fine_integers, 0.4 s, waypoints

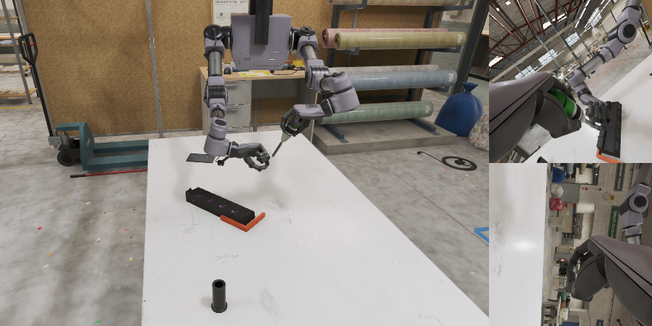R 646 -22 223, 55 66 -51, -66 72 23, 0, tips 15 41 108, 21 50 109, 5 44 70, -11 41 62, -27 38 56. L 651 52 382, -7 -47 -88, 7 88 -48, 29, tips 15 -24 124, 22 -68 125, 5 -68 125, -12 -43 56, -28 -40 51. Base. Camera 1800 -199 831, -89 7 -45, 7 100 2
64576,-2226,22310,-6523,20788,6770,0,1500,4137,10810,2110,4980,10912,500,4358,7027,-1149,4107,6168,-2720,3806,5630,65068,5212,38210,-1350,-29939,7581,2900,1485,-2377,12441,2234,-6794,12548,500,-6760,12534,-1178,-4292,5578,-2774,-4009,5056,0,0,0

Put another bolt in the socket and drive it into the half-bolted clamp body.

64610,-2226,22330,-6522,20786,6768,59,1535,4205,10786,2120,4900,10864,500,4358,7038,-1150,4105,6178,-2721,3804,5639,65109,5234,38324,-1352,-29944,7582,1365,1782,-5430,11390,2234,-5394,12148,400,-5311,11984,-1158,-4295,5573,-2752,-4017,5050,-9,-17,-1
